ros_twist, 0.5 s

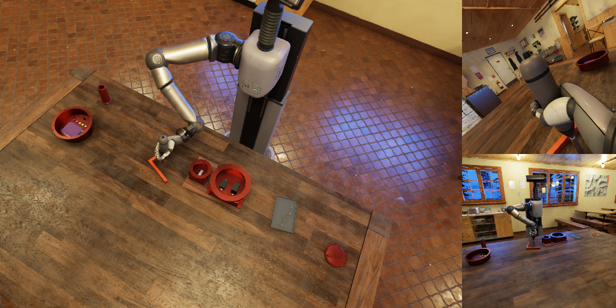R 543 -168 147, 93 30 -20, 30 -95 -1, 0, tips 14 41 100, 18 47 105, 4 46 104, -11 46 104. Base. Camera 977 258 1168, -50 -17 -85, -47 88 10

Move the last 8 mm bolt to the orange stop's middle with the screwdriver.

twist: {linear: {x: -0.014, y: 0.009, z: 0.000}, angular: {x: 0.00, y: 0.00, z: 0.00}}
gripper: {position: 0.000}
thumb: {thumb_x: 0.000, thumb_y: 0.000, thumb_z: 0.000}
index: {index_x: 0.000, index_y: 0.000, index_z: 0.000}
middle: {middle_x: 0.000, middle_y: 0.000, middle_z: 0.000}
ring: {ring_x: 0.000, ring_y: 0.000, ring_z: 0.000}
cmd_vel: {linear: {x: 0.000, y: 0.000}, angular: {z: 0.000}}
